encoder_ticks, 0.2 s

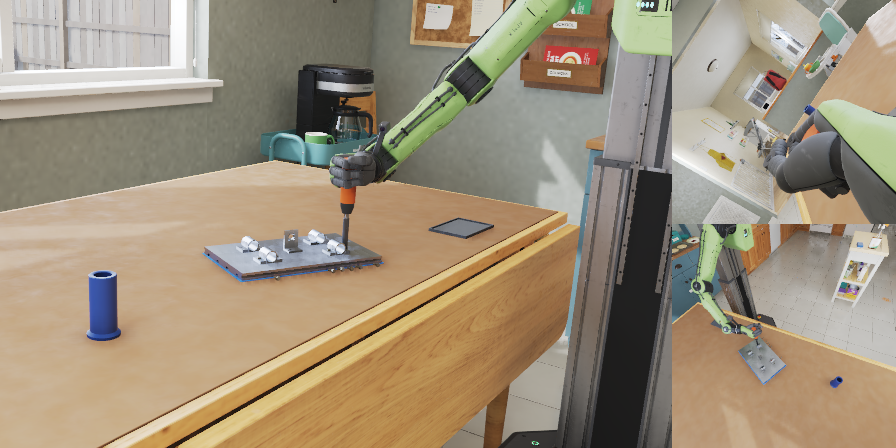R joints -17 42 64 50 131, 427 -409 189, 61 80 3, 80 -61 0, 0, tips 35 64 102, 20 38 68, 5 37 67, -9 34 61. Torso joints 812. Base. Camera 1667 365 466, -81 -54 -25, -57 82 5
1858,2530,2774,2612,3541,0,35,64,102,20,38,68,5,37,67,-9,34,61,812,0,0,2048

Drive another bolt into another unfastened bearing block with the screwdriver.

1857,2533,2771,2621,3556,0,34,65,102,22,47,57,6,46,57,-10,42,55,811,0,0,2048
